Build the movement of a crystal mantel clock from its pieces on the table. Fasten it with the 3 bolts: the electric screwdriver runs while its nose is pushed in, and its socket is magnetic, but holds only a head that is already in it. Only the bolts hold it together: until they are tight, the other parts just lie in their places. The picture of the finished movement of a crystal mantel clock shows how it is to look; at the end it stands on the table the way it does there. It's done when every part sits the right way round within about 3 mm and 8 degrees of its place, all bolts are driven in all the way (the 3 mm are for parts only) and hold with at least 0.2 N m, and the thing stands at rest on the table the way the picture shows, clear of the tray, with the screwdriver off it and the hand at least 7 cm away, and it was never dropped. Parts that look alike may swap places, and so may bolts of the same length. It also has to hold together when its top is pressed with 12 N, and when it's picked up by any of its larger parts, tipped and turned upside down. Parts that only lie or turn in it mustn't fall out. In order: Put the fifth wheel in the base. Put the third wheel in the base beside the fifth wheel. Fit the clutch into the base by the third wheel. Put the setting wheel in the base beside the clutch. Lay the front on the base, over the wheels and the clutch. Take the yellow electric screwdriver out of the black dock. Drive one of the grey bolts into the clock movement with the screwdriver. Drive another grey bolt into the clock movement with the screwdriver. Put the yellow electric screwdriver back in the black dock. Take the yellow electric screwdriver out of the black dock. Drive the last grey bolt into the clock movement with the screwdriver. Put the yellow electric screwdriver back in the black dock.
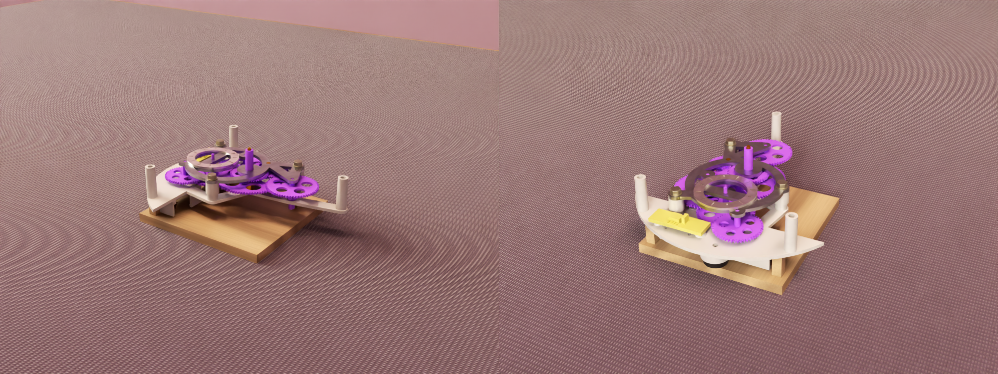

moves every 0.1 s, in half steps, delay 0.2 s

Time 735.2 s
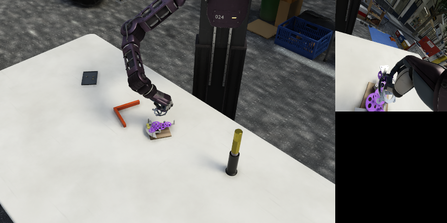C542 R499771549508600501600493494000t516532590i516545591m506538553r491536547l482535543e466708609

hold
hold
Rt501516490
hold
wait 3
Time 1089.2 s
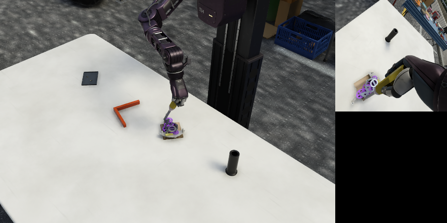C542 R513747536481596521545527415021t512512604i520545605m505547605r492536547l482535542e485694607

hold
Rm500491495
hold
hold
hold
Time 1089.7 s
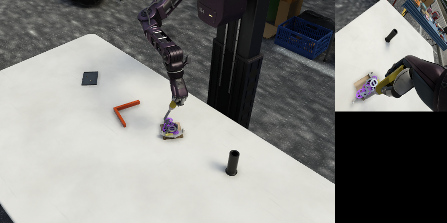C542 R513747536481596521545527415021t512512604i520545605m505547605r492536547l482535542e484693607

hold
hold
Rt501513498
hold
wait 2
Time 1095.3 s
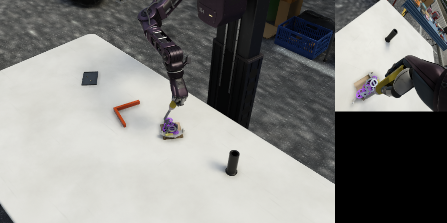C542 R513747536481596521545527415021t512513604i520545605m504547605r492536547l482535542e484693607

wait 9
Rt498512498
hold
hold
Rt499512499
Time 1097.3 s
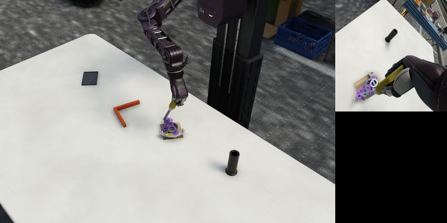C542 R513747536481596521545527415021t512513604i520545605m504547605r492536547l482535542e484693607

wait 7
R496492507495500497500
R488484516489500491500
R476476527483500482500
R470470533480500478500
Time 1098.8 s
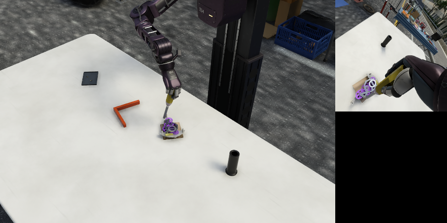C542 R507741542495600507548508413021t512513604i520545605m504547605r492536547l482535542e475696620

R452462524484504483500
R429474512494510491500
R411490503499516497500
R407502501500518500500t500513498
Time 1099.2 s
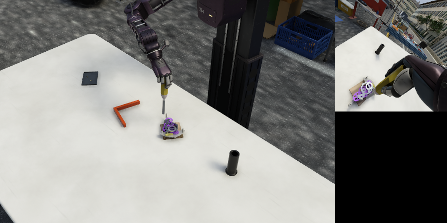C542 R500734548510599492547489412021t512513604i520545605m504547605r492536547l482535542e468698634

R408508504499520502500
R409506507499520502500
R405506512502518501500e489488517
R411506515502518501500
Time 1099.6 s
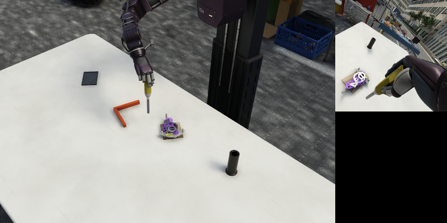C542 R481734548510599490536487408021t512513604i520545605m504547605r492536547l482535542e466697639

R414506517499518502500
R421506517499516502500
R429506515500514500500
R438504513502512501500t501513498
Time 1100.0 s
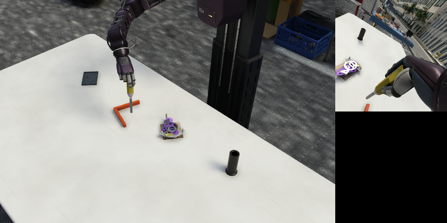C542 R463735551509599489524487404021t512513604i520545605m504547605r492536547l482535542e464695642

R447502514501512503500
R453502515501510503500
R461502513499508502500m500491495
R469502509500506500500
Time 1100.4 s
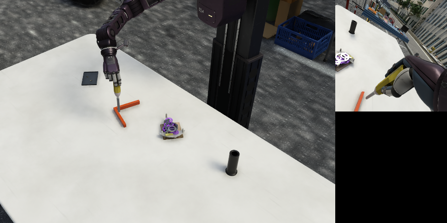C542 R449737554508599489516487402021t512513604i520545605m504547605r492536547l482535542e464695643

R481500504500506500500
hold
hold
hold
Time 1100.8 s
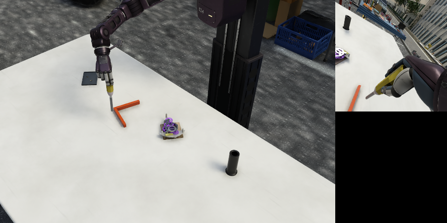C542 R442738556508599488511487401021t513513604i520545605m504547605r492536547l482535542e464694643

R502498501t499512498
hold
hold
hold
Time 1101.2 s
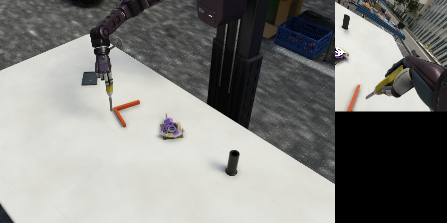C542 R442738556507599488510487401021t512513604i520545605m504547605r492536547l482535542e464694643

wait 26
B501498498
B503490492
B506477483
B510465473
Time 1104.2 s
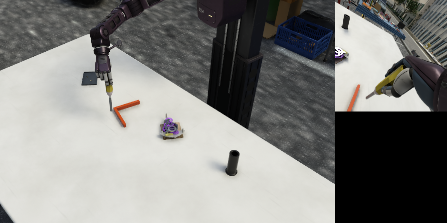C542 R442738557507599488510487401021t512513604i520545605m504547605r492536547l482535542e463694643

B512456466
B514449461
B515445458
B515445457
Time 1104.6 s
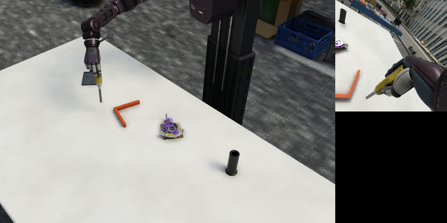C542 R425738576506599488503487401021t512513604i520545605m504547605r492536547l482535542e453694661

B514447459
B512453464
B511461469
B508472478
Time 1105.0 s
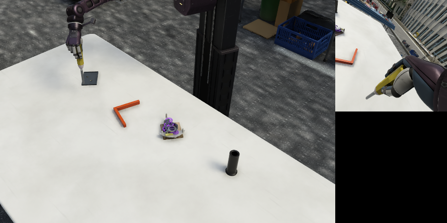C542 R400738611505599486490487401021t512513604i520545605m504547605r492536547l482535542e439694691

B505484487
Rm500491496
hold
hold
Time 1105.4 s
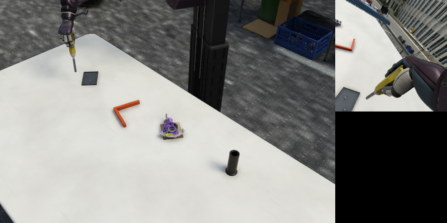C542 R388738633504599486483487402021t512513604i520545605m504547605r492536547l482535542e433694709

hold
hold
hold
R504496498
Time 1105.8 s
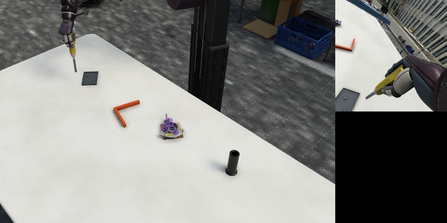C542 R389738631504599486483487402021t512513604i520545605m505547605r492536547l482535542e433694709

hold
hold
hold
hold
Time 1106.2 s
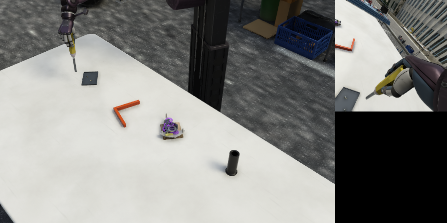C542 R389738632504599486483487402021t512513604i520545605m505547605r492536547l482535542e433694709

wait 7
Rm500491495
hold
hold
hold
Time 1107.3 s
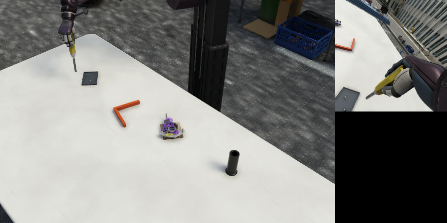C542 R389738632504599486483487402021t512513604i520545605m505547605r492536547l482535542e433694709

hold
hold
hold
Rt500513498
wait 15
Rt501513498
hold
hold
hold
Rt500513498
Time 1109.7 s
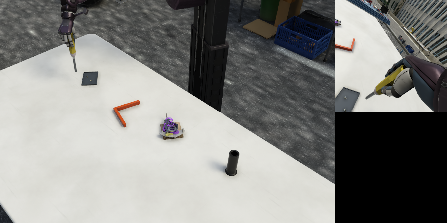C542 R389738632504599486483487402021t513512604i520545605m505547605r492536547l482535542e433694709

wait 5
Rt499513498
hold
hold
hold
hold
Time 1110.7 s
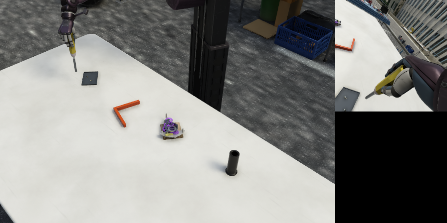C542 R389738632504599486483487402021t513513604i520545605m505547605r492536547l482535542e433694709

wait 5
R504504498
R507514497498500499500
R508526495
R505534496
R504534498
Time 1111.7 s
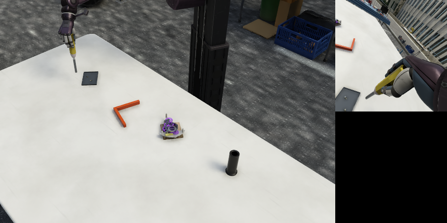C542 R389739632504599486483487402021t513513604i520545605m505547605r492536547l482535542e433695709

R504530498500500500500
R503522499
R504520500
R504512500
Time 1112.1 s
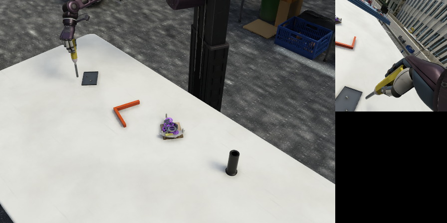C542 R389746631504599485483486402021t513513604i520545605m505547605r492536547l482535542e435699707

hold
hold
hold
hold
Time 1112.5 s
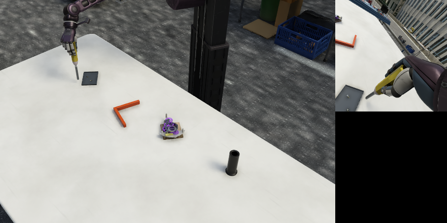C542 R390749631504599485483486402021t513513604i520545605m505547605r492536547l482535542e436700707

hold
hold
hold
hold
hold
hold
hold
hold
hold
Rt500513498
hold
hold
hold
hold
hold
hold
hold
hold
hold
hold
hold
hold
hold
hold
hold
hold
hold
hold
Ri500498499
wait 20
Rt501513498
hold
hold
R507498500i499497499
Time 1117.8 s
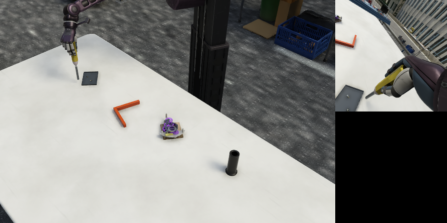C542 R390749631504599485483486402021t513513604i520545605m505547605r492536547l482535542e436700707

R520498503t499513498
R531498507
R545500511501500498500
R554500512
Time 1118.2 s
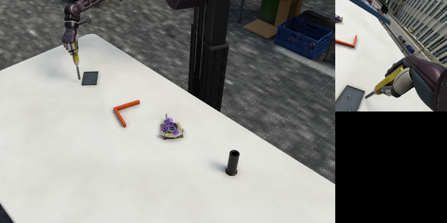C542 R391749632504599485483486402021t513513604i520545605m505547605r492536547l482535542e436701708

R554502512
R549502512503498499500
R543504510e504500531
R535504508
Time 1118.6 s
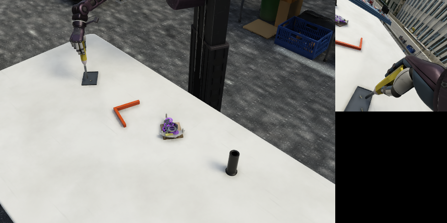C542 R401750634505599486483487402021t513513604i520545605m505547605r492536547l482535542e437703716

R523510505
R512512500
hold
hold
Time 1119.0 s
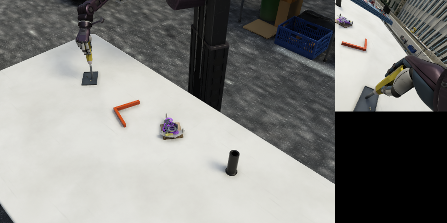C542 R407752636505599487484488402021t513513604i520545605m505547605r492536547l482535542e438703721

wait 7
R503498499
R503500499
R503502499
hold
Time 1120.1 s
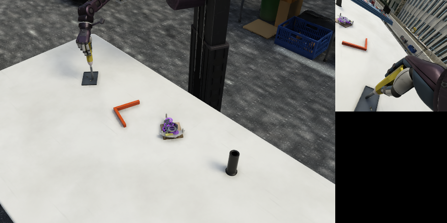C542 R407753636506599487484488402021t513513604i520545605m505547605r492536547l482535542e439704721

R503500499
R502500501
R500502500
hold
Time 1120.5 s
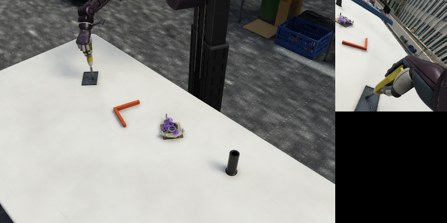C542 R407753636506599487484488402021t513513604i520545605m505547605r492536547l482535542e439704721

R501502498
R503502499
hold
R503496499t499512498
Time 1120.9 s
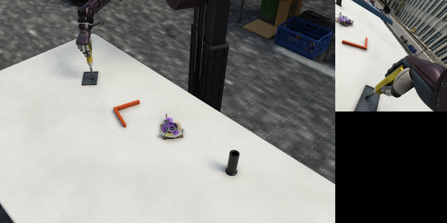C542 R406754636506599487484488402021t513513604i520545605m505547605r492536547l482535542e439704721

hold
hold
hold
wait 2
R503498499
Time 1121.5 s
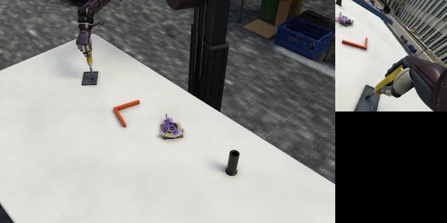C542 R406754636506599487484488402021t513513604i520545605m505547605r492536547l482535542e439705721

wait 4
R503496495
R501494491
R501494487
R501496484
R500498481
R498498485
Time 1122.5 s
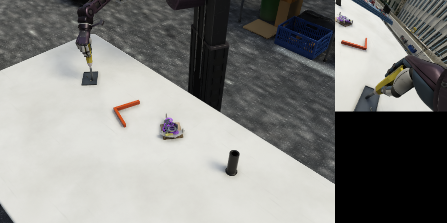C542 R406754635506599487484488402021t513513604i520545605m505547605r492536547l482535542e439704720

R495496485
R494496487
R491496488
R490498489
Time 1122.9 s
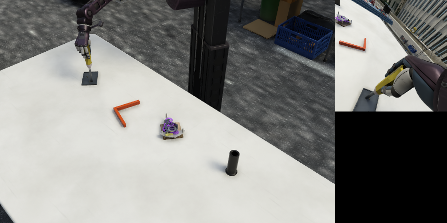C542 R405754632506599487484488402021t513513604i520545605m505547605r492536547l482535542e438705716

R488496493
R486496496
R487496499
R487496502
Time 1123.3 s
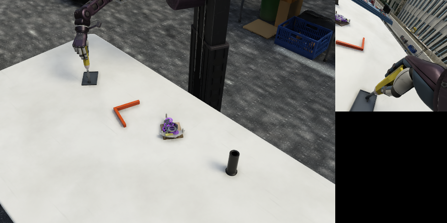C542 R403754630506599487484488402021t513513604i520545605m505547605r492536547l482535542e438704713

R488496504
R489496507
R490496508
R492496509
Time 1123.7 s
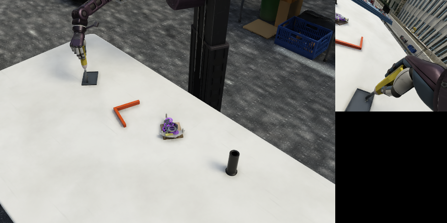C542 R400754630506599487484488402021t513513604i520545605m505547605r492536547l482535542e437704712

hold
hold
hold
hold
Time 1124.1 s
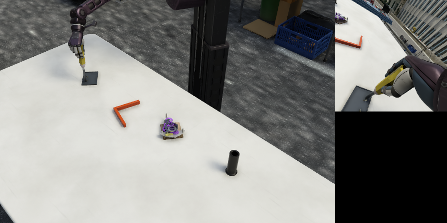C542 R398754632506599487484488402021t513513604i520545605m505547605r492536547l482535542e437704712

hold
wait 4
R503488499
R502474497
R492468495
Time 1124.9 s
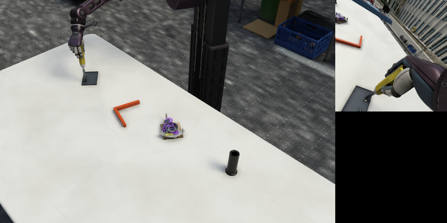C542 R398754632506599487484488402021t513513604i520545605m505547605r492536547l482535542e437704712

R480472495
R470480495
R466488498
R475496499
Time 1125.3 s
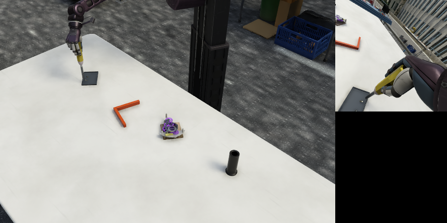C542 R395749631505599487484488402021t513513604i520545605m505547605r492536547l482535542e436701711

R482502498
R492502497
R498500499
hold
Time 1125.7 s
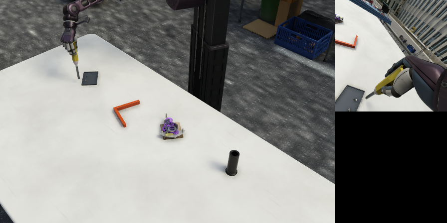C542 R390749631506599487484488402021t513513604i520545605m505547605r492536547l482535542e435700706

R503496499500502500500
hold
R503498499
hold
hold
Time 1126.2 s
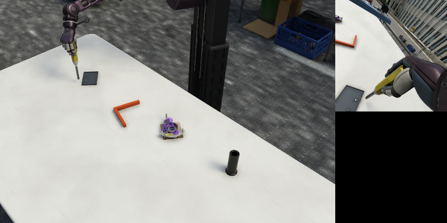C542 R390749631506599486483488402021t513513604i520545605m505547605r492536547l482535542e435700706

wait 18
Rm499490495
hold
hold
hold
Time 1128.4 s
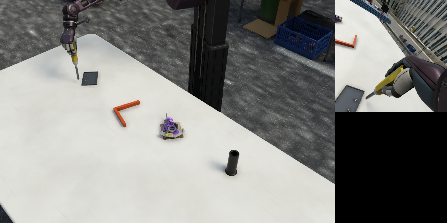C542 R390749631506599486483488402021t513513604i520545605m505547605r492536547l482535542e435700706

hold
hold
Rt499513498
hold
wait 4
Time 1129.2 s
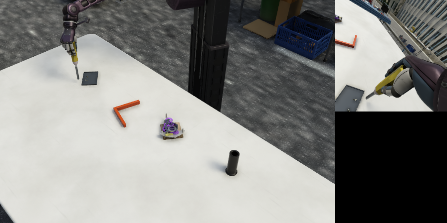C542 R389749631506599486483488402021t513513604i520545605m504547605r492536547l482535542e435700706

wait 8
Rt498512498
hold
hold
Rt499513498
hold
hold
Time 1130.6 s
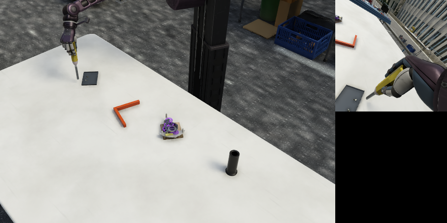C542 R390749631506599486483488402021t512512604i520544605m504547605r492536547l482535542e435700706

Rt500513498
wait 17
Rt501513498
hold
Rm500491495
Rt500513498
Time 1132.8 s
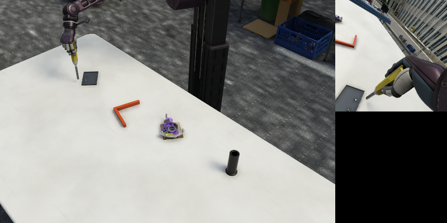C542 R389749631506599486483488402021t512512604i520544605m504547605r492536547l482535542e435700706

hold
hold
hold
hold
Rt499513498
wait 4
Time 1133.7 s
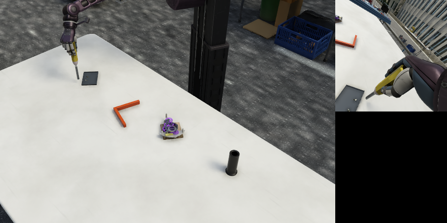C542 R389749631506599486483488402021t512512604i520544605m504547605r492536547l482535542e435700706

hold
hold
hold
hold
Ri499497499
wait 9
R510498499
R521500501
R527504502501500498500
R527504502
